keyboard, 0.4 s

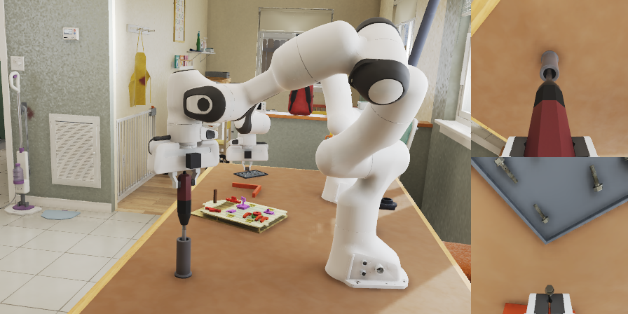R 78 531 2171, 4 97 -23, 100 -3 7, 2. L -119 331 1171, 3 100 -4, 77 1 63, 34. Camera 590, 1 22 98, 100 -4 0

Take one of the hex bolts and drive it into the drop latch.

R> a14 r9 s45 k8 e24 l11 x2 L> a8 r69 w23 e1 x34
